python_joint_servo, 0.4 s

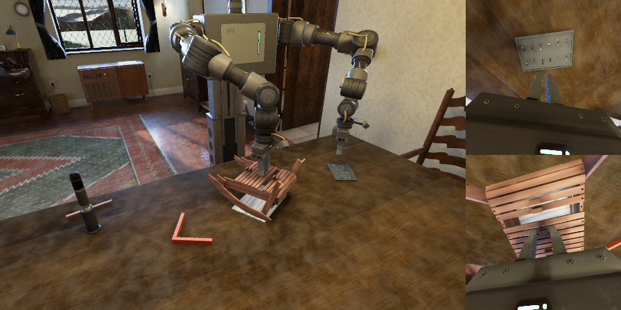R joints 87 9 -119 75 -60 4 -55, 565 -124 150, 0 1 -100, 54 -84 0, 27. L joints 84 35 -124 91 -53 -6 9, 505 305 107, 0 0 -100, 68 -73 0, 10. Torso joints 860. Base. Camera 1287 -552 657, -81 34 -47, 40 92 -2
right.servo_j([1.515, 0.164, -2.084, 1.315, -1.042, 0.072, -0.958])
right.gripper.move(0.027)
left.servo_j([1.471, 0.603, -2.162, 1.592, -0.925, -0.096, 0.162])
left.gripper.move(0.010)
torso.move(0.860)
base.move(0.000, 0.000, 0.000)

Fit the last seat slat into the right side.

right.servo_j([1.622, 0.273, -2.029, 1.510, -1.120, 0.072, -0.870])
right.gripper.move(0.034)
left.servo_j([1.472, 0.601, -2.161, 1.594, -0.927, -0.097, 0.165])
